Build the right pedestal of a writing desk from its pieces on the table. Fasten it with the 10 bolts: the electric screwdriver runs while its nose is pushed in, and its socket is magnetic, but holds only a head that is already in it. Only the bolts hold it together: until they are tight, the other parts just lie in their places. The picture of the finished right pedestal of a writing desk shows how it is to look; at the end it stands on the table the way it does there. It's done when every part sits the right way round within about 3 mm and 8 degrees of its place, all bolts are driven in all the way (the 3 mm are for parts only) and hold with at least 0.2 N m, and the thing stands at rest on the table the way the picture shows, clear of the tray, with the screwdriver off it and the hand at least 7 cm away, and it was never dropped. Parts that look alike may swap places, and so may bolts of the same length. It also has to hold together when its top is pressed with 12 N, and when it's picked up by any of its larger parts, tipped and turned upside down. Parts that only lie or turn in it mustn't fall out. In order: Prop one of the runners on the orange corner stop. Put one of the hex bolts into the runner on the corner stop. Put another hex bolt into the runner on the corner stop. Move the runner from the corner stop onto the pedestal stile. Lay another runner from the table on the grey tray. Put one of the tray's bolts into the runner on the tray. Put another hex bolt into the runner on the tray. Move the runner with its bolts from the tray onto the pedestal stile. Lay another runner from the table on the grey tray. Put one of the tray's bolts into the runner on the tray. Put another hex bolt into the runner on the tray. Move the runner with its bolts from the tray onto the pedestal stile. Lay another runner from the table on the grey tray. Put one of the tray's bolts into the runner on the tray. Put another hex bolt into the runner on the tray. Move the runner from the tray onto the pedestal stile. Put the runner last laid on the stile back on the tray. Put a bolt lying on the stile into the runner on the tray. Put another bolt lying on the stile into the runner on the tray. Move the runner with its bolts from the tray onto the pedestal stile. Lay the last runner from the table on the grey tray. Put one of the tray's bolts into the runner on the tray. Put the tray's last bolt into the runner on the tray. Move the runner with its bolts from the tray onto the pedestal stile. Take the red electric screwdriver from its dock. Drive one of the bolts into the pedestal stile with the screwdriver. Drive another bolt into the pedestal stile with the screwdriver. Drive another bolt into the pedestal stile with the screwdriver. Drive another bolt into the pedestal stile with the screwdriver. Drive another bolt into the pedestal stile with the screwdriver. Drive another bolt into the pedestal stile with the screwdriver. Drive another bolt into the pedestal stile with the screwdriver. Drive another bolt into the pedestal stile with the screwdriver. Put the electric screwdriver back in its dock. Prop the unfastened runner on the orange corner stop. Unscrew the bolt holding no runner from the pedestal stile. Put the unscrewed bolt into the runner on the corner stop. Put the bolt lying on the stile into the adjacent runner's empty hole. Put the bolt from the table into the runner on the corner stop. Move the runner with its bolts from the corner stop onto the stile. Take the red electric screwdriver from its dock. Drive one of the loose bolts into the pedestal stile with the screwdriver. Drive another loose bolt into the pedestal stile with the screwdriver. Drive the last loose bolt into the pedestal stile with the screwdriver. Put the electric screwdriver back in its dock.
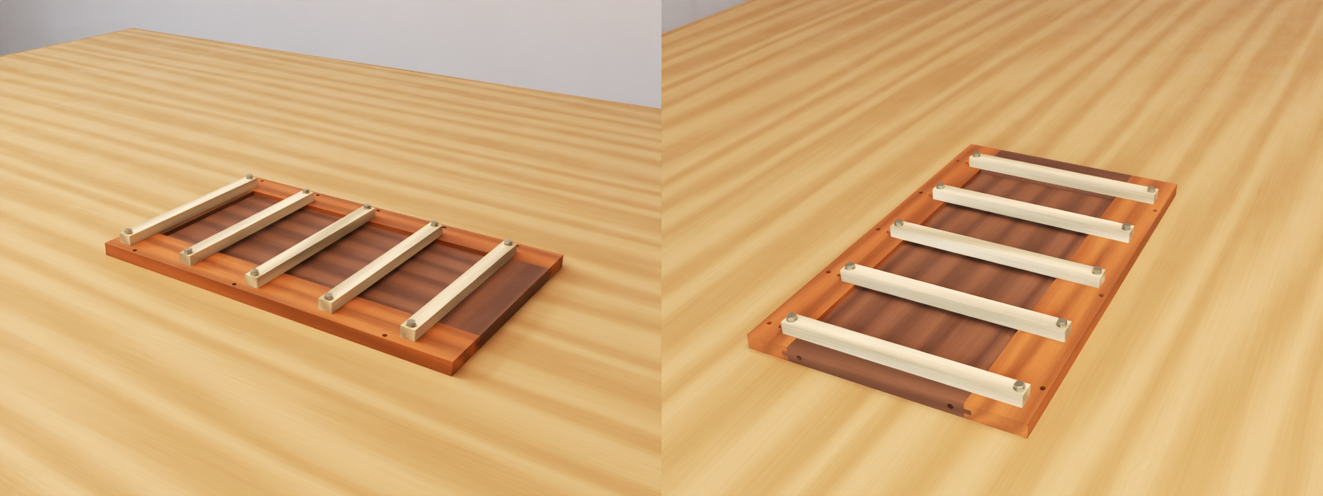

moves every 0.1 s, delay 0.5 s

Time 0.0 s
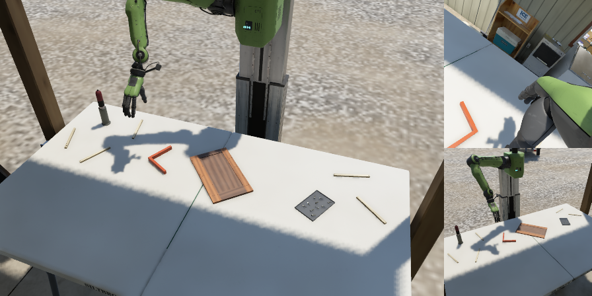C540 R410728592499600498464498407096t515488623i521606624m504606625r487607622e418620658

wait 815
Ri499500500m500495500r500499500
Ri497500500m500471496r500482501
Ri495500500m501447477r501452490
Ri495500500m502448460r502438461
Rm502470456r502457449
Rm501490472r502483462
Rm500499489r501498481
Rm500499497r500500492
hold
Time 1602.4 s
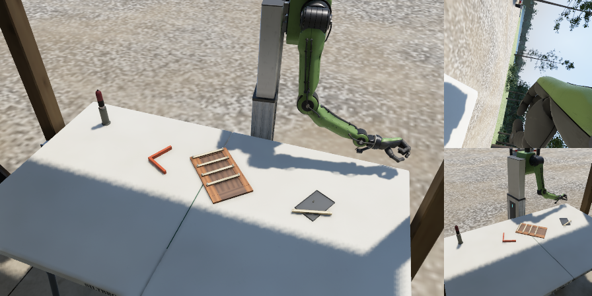C540 R706773554560536428580477556002t517535606i518559608m507544574r490540566e597724595

R455500481516499497500
R454499480517499500500
R453499480517498502500
R454499480517498503500
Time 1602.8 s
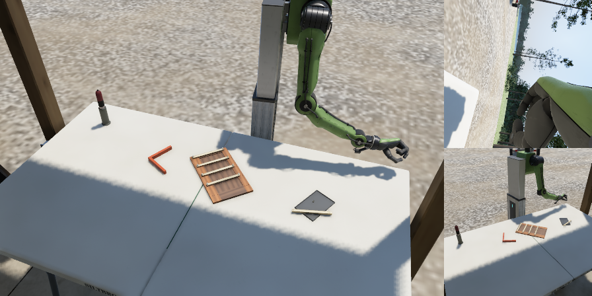C540 R700773552561540431580472553002t517535606i518559608m507544574r490540566e589723591

R455500480517499504500
R457500481517500506500
R459500482517501507500
R461500483517501507500
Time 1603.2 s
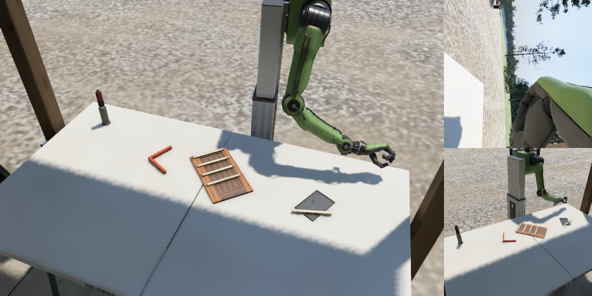C540 R680774544562554444578458546002t517535606i518559608m507544574r490540566e572715579

R462501484516502508500
R464500485515504509500
R466500485515505510500
R466500485515506509500
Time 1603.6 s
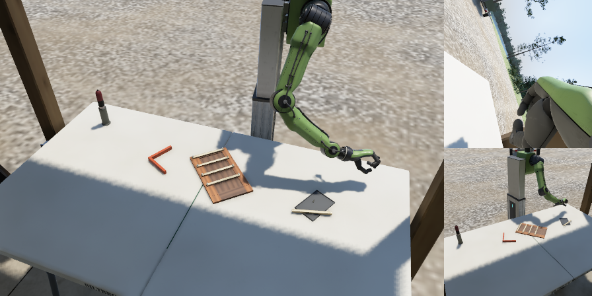C540 R660774536558571461581453536002t517535606i518559608m507544574r490540566e560702566

R467500486514507509500
R469500486514508509500
R470500487513509509500
R471501487512510509500
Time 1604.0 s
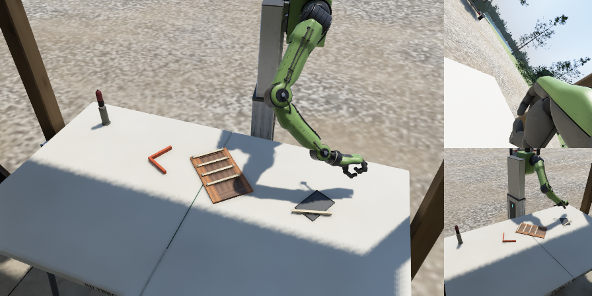C540 R644775530547586478588457521002t517535606i518559608m507544574r490540566e556690557

R472502487511511509500
R473502488510512509500
R473503488509513508500
R473505489509514508500
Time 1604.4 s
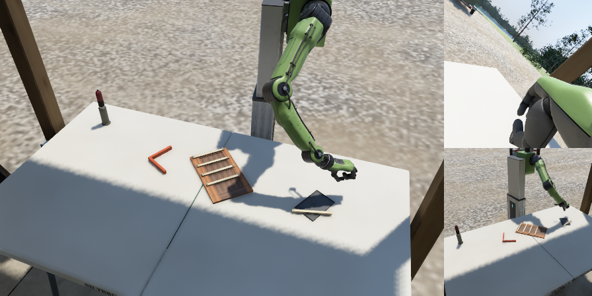C540 R629775524533594494594467503002t517535606i518559608m507544574r490540566e554681551

R475505490508515507500
R477506490507516507500
R478507490505517506500
R478508491504517505500
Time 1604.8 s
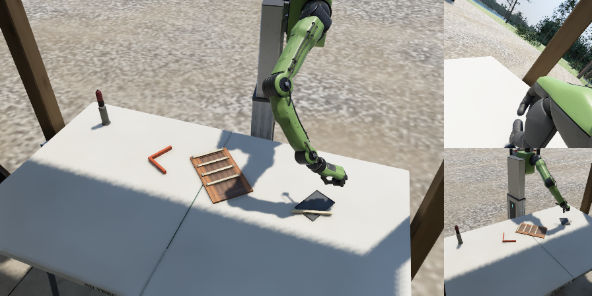C540 R616776518520598505597481482002t517535606i518559608m507544574r490540566e553675548

R480510492503517504500
R483512493502517503500
R488515495501516501500
R493516497500514500500
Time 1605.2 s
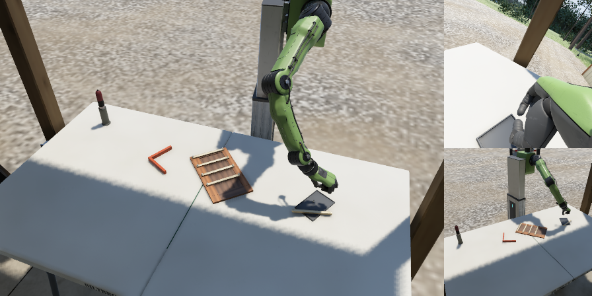C540 R605779514512598513591495458002t517535606i518559608m507544574r490540566e552673548

R497515499499511500500
R500511500499507500500
R500506500499503500500
hold
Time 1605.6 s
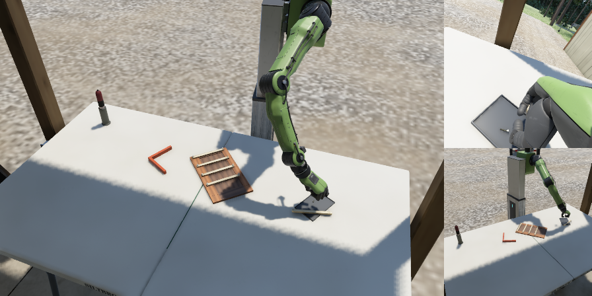C540 R596784510511598515577501436002t517535606i518559608m507544574r490540566e550677552

hold
hold
hold
hold
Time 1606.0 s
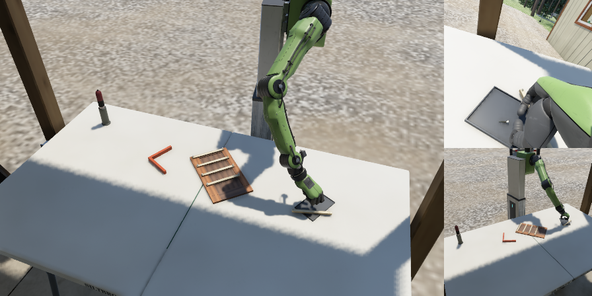C540 R595789510513598512567500426002t517535606i518559608m507544574r490540566e550682555

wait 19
R501500500
R503503502499500500500
R505507505498499501500
R507509507497499500500
R508511508
R506510506498500499500
R502508503
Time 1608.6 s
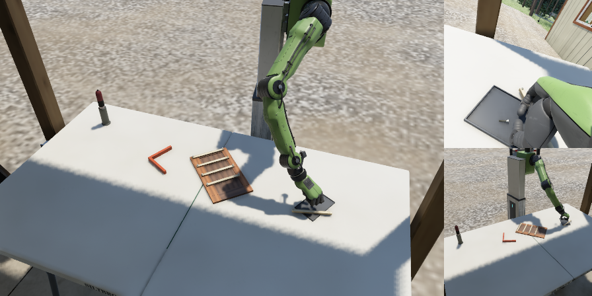C540 R595790509513598512567500426002t517535606i518559608m507544574r490540566e550683556

R501504501499500500500
R500502500
hold
hold
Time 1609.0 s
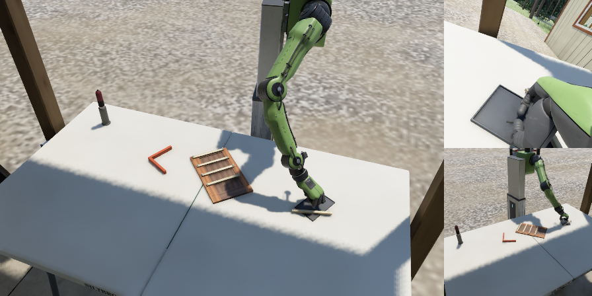C540 R598794512513599509568497426002t517535606i518559608m507544574r490540566e551688559

hold
hold
hold
R500500500
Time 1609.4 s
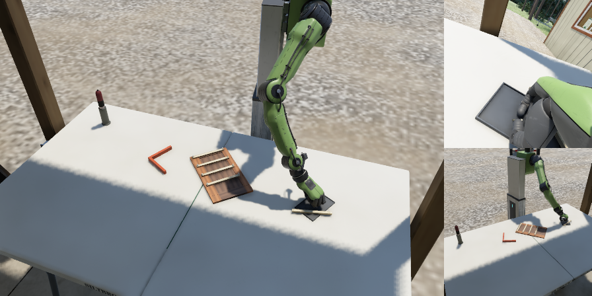C540 R598796513513599507568496426002t517535606i518559608m507544574r490540566e551690560

hold
R500501500
hold
R500501500
R500501500500501500500
R500501500
R500501500
R500501500
R500501500
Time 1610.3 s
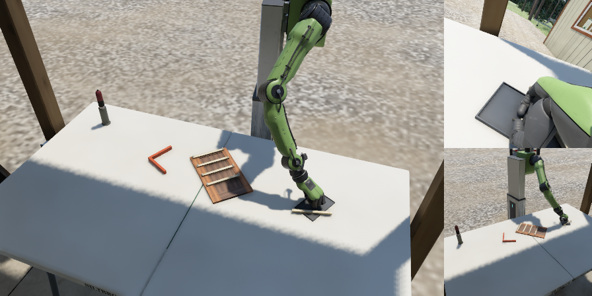C540 R598796513513599507568496426002t517535606i518559608m507544574r490540566e551690560

R500500500
hold
hold
hold
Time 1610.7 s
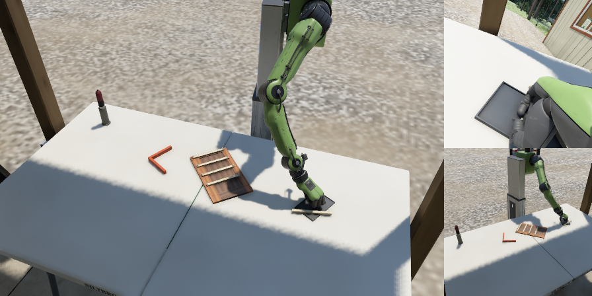C540 R599796512514599507567496426002t517535606i518559608m507544574r490540566e551691561

hold
Rt500499500
hold
hold
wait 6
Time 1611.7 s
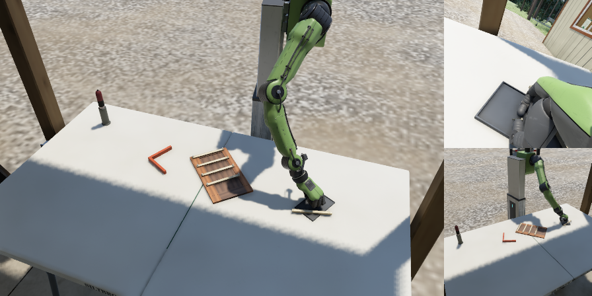C540 R599796512514599507567496426002t517535606i518559608m507544574r490540566e551691561

hold
Rt500500501
Rt500503500i500497500
Rt500505500i500495500
R500501500t500504500
Ri501495500
Ri501496500
Rt500503500
Rt500499500i500499500
Rt500501499i500498499m500499499r500500498
Rm500500497r500500497
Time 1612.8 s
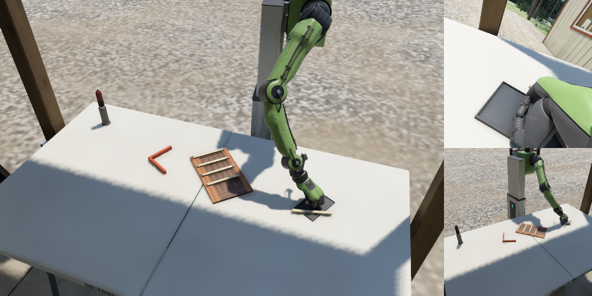C540 R598796512514599507567496426000t517538606i519554608m507544574r490540566e551691561

Rt500502499i500498499r500500497
Rm500500497r500500497
R500499500m500500497
R500493500501499500500r500501498
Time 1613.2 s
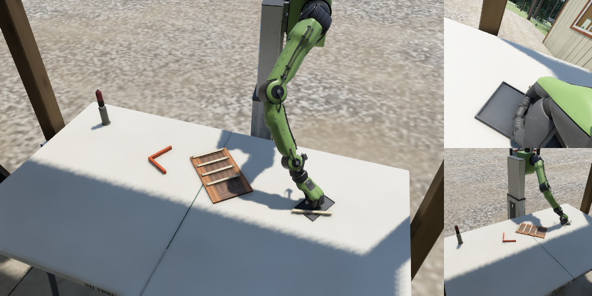C540 R598796512514599507567496426000t517539606i519552608m507544574r490540566e551691561

R500489499502499501500
R500487500502499501500
R500489501502499501500m500500499
hold
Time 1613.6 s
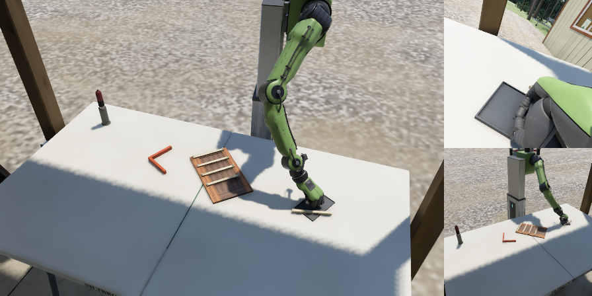C540 R598796512514599507567496426000t517539606i519552608m507544570r490540562e551690561

hold
hold
hold
hold
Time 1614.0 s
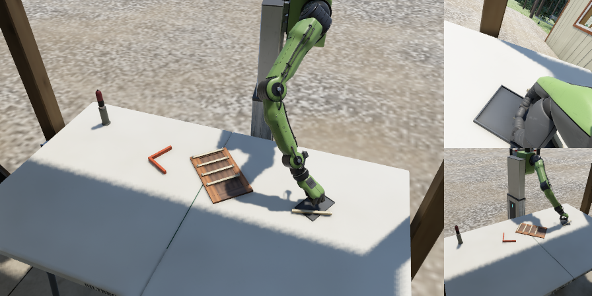C540 R598792512512599510568499427000t517539606i519552608m507544569r490541561e550685557

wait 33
Ri501498499
hold
hold
hold
hold
Rt501502499
hold
